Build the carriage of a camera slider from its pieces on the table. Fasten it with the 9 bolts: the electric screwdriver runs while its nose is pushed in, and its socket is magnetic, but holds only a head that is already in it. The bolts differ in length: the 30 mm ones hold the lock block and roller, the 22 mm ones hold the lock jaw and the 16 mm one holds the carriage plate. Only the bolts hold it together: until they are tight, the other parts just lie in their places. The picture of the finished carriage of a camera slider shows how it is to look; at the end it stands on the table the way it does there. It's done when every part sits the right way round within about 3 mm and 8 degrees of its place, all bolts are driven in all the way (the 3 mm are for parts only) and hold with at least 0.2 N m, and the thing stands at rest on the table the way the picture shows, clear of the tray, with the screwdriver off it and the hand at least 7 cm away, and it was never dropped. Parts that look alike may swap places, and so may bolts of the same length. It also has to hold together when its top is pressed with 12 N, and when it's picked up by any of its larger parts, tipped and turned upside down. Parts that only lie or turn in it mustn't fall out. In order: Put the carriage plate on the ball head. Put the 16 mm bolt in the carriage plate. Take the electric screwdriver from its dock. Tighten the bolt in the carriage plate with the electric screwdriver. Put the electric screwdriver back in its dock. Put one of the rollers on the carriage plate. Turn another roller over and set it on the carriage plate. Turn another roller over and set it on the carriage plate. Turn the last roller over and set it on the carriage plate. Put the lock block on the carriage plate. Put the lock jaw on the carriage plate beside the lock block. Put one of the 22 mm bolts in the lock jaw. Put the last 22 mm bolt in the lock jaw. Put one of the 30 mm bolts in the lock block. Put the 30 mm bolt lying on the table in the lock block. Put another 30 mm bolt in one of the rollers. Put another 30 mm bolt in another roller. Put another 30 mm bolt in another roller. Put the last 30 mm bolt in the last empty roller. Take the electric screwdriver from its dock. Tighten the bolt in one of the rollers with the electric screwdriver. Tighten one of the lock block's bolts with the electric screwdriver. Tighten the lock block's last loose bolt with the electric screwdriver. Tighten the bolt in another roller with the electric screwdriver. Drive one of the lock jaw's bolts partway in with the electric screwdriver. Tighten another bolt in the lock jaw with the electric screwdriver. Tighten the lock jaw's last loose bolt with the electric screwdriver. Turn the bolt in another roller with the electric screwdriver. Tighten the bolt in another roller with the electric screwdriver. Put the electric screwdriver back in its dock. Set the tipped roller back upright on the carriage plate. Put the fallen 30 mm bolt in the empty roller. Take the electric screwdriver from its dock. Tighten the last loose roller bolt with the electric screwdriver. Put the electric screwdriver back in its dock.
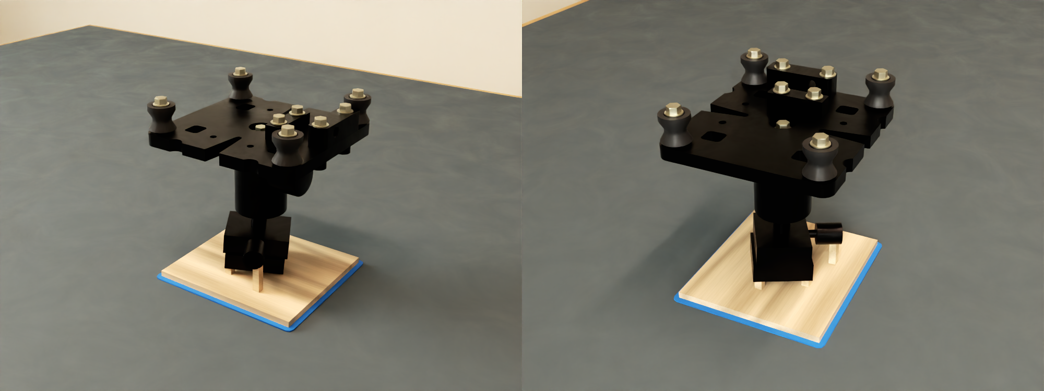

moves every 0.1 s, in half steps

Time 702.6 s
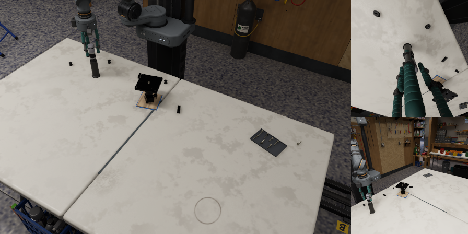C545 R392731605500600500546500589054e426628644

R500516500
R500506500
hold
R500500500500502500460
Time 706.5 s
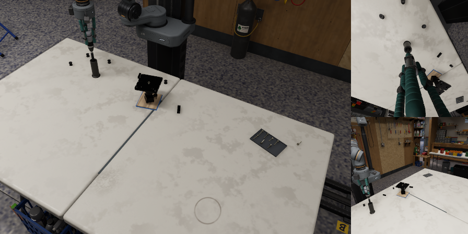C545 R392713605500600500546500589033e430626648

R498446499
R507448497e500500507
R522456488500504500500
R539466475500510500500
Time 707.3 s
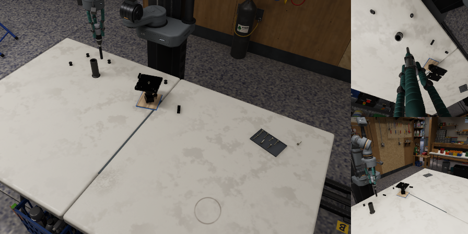C545 R407698596499600500557501582033e439625646

R584486449501520498500
R583488446501522498500
R583490446500522500500
R583490446498520499500
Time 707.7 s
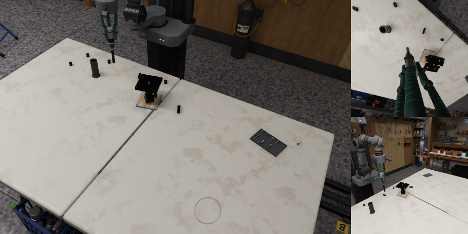C545 R427695583499600500571500570033e446626638

R585492447498520499500
R584494449500520500500
R585496447500520500500
R585498447498520499500
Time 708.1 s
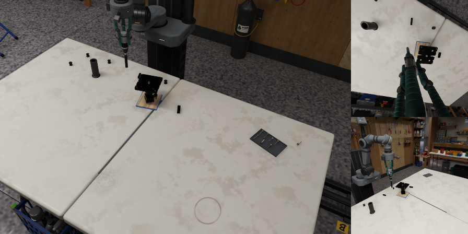C545 R445694572499600501581500559033e454626629

R583502446498520499500
R582502448498520499500
R581500450498520499500
R575502455498520499500
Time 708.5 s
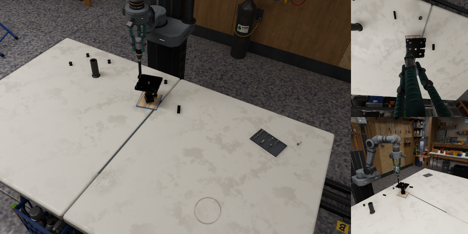C545 R461695562500600500588500547033e462629618

R559510466500516500500
R538518477499508502500
R515526488498504499500e499502494
R501524498
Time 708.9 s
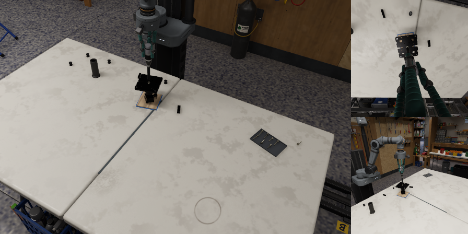C545 R473699555499600500592501538033e467630612

R494512501
R499502502
hold
hold
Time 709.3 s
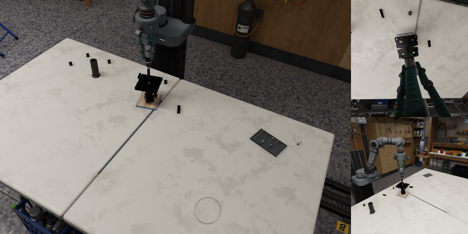C545 R472700555500600500593500538033e466630613

hold
hold
R500498500
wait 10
R500500500
R500502500
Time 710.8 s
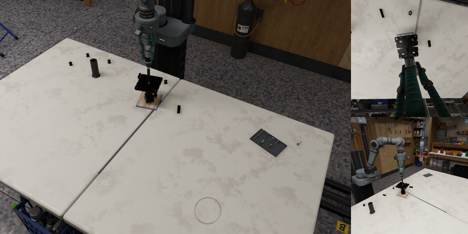C545 R472701555500600500593500538033e466630613

R500504500
R500506500
R499508502
R499508502
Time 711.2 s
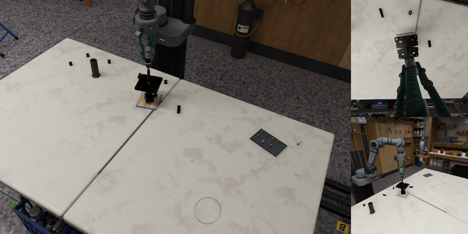C545 R472702555500600499593500538033e466630613

R499508502
hold
R500506500502500501500
hold
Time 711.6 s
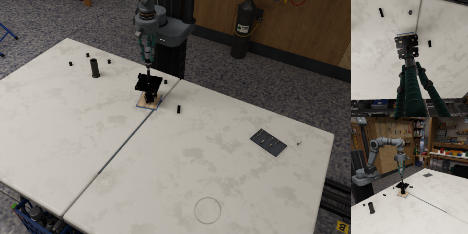C545 R472703555500600500593500538033e466630613

hold
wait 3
R500502500
R500504500
hold
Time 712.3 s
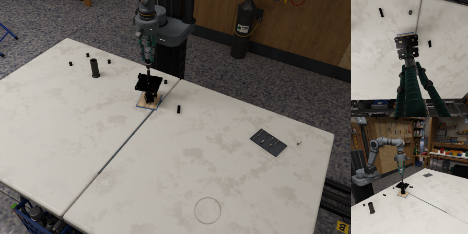C545 R472703555500600500593500538033e466630613

R500506500
hold
R500506500
hold
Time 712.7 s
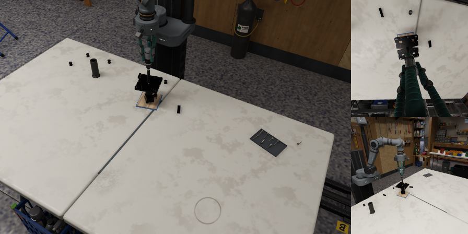C545 R472703555500600499593500538033e466630613

hold
R497506501
R498506499
hold
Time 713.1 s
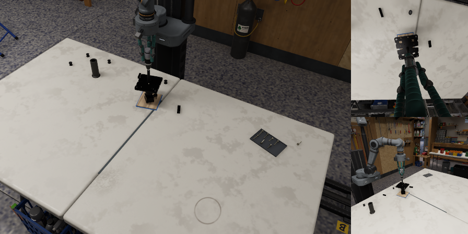C545 R472703555500600500593500538033e466630613

R499506497
R501506498
hold
hold
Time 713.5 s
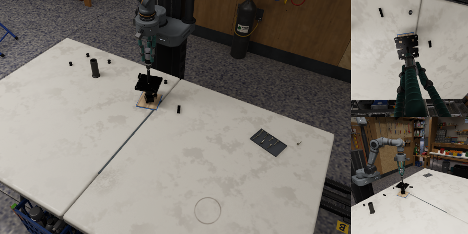C545 R472704555500600500593500538033e466630613

R500506500
hold
hold
hold
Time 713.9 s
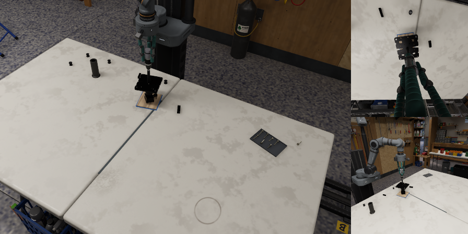C545 R472704555500600500593500538033e466630613

hold
hold
R500506500
hold
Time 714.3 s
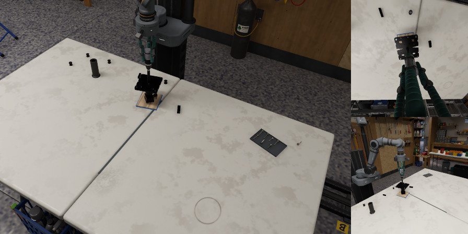C545 R472704555500600500593500538033e466630613

hold
hold
R500506500
hold
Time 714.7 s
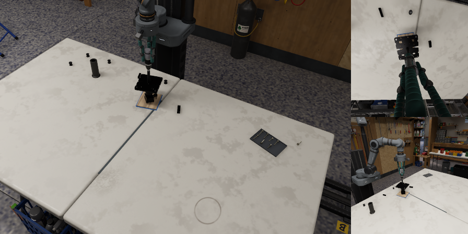C545 R472704555500600500593500538033e466630613

R500506500
hold
hold
R500506500
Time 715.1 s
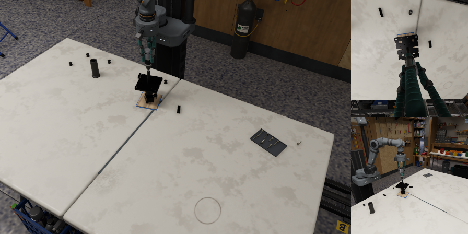C545 R472704555500600500593500538033e466630613

hold
R500506500
hold
R498506499
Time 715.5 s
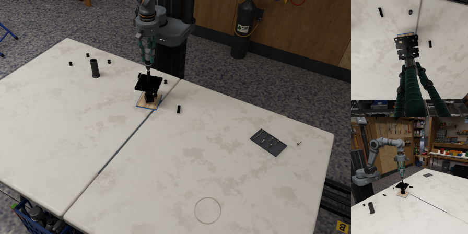C545 R472704555500600500593500538033e466630613

hold
R500506500
R500506500
hold
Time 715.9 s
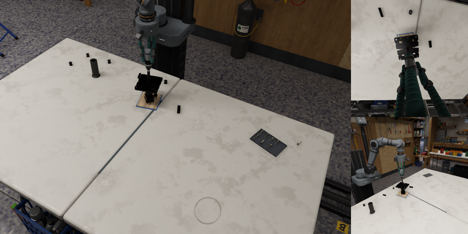C545 R472705555500600500592501538033e466630613

hold
hold
R500506500
hold
R500506500
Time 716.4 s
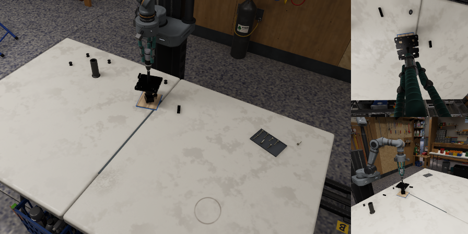C545 R472705555500600500592501538033e466630613

hold
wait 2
Re546496503
hold
hold
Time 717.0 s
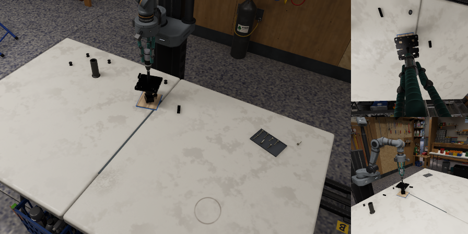C545 R472705555501600500593499538033e471630613

hold
hold
hold
hold
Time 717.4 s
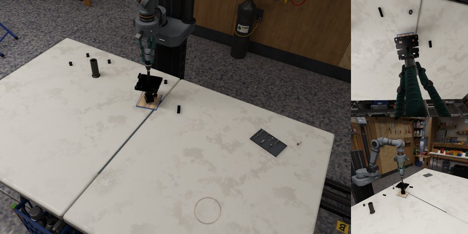C545 R472705555500600500592500538033e472630613

R500506500
hold
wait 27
R500502500
R500492500
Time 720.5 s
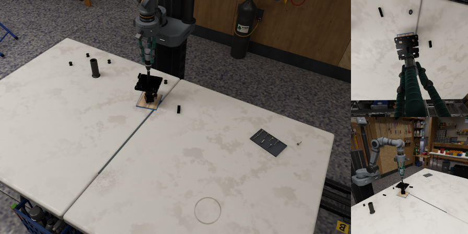C545 R472705555500600500593500538033e472630613

R498482499
R498472499
R492464505
R476466516
